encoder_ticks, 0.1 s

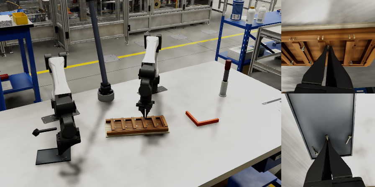R joints -11 18 109 54 90 -86, 375 -404 15, 0 0 -100, -97 26 0, 2. L joints 39 19 99 47 90 0, 345 65 44, 19 -16 -97, 63 78 0, 6. Camera 1417 -640 873, -75 47 -48, 52 85 2
1927,2247,3288,2658,3071,1072,2,2496,2265,3177,2583,3070,2052,6

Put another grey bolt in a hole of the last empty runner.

1927,2244,3279,2670,3071,1073,0,2496,2265,3177,2583,3070,2052,3
